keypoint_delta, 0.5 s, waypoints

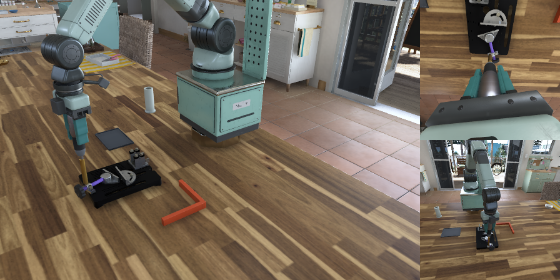R -346 421 796, -1 100 -1, 74 0 -67, 34. Camera 613, 0 47 88, 100 -1 0

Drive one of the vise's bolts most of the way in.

R500498501528500478477499523
